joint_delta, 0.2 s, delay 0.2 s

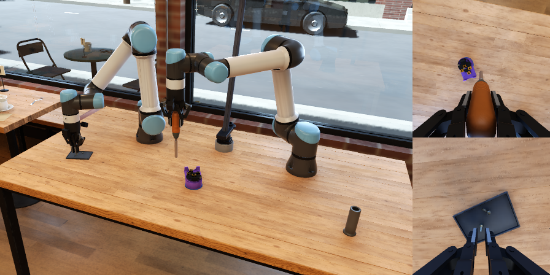R joints -54 5 135 140 90 -49, 395 -656 807, 0 0 -100, 9 100 0, 13. L joints 44 17 78 94 90 54, 408 -101 1061, -1 1 -100, 17 -99 -1, 35. Camera 1699 484 1664, -85 -30 -43, -35 94 4

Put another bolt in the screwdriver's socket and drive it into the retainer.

R509492480471500509500 L498494509512495498490
